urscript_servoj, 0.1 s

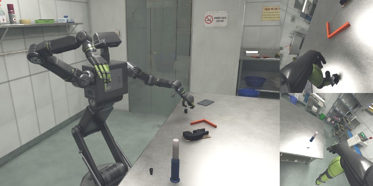R joints 4 126 29 111 -64 72 -144, 385 -303 473, 0 0 -100, 100 0 0, 96, tips 15 -12 123, 21 106 124, 4 106 125, -13 107 122, -28 104 102. L joints -26 59 23 111 35 -68 13, 358 551 60, -14 34 -93, -98 -17 8, 15, tips 17 -26 106, 18 -68 107, 7 -43 75, -10 -40 66, -21 -39 60. Torso joints 395. Base. Camera 1331 -984 749, -67 68 -30, 71 70 -2
servoj([0.0781, 2.1983, 0.5132, 1.9391, -1.1201, 1.2631, -2.5131]) # right
rq_move(0) # right
set_thumb([0.015, -0.012, 0.123]) # right
set_index([0.021, 0.106, 0.124]) # right
set_middle([0.004, 0.106, 0.125]) # right
set_ring([-0.013, 0.107, 0.122]) # right
set_little([-0.028, 0.104, 0.102]) # right
servoj([-0.4495, 1.0253, 0.4054, 1.9305, 0.6036, -1.1891, 0.2220]) # left
rq_move(216) # left
set_thumb([0.017, -0.026, 0.106]) # left
set_index([0.018, -0.068, 0.107]) # left
set_middle([0.007, -0.043, 0.075]) # left
set_ring([-0.010, -0.040, 0.066]) # left
set_little([-0.021, -0.039, 0.060]) # left
set_torso([0.395])
set_base([0.000, 0.000, 0.0000])

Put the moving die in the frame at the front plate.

servoj([-0.3939, 1.0252, 0.2689, 1.9864, 0.3678, -1.2956, 0.3579]) # left
rq_move(215) # left
set_index([0.017, -0.068, 0.107]) # left
set_little([-0.021, -0.039, 0.059]) # left
set_base([0.000, 0.000, 0.0001])
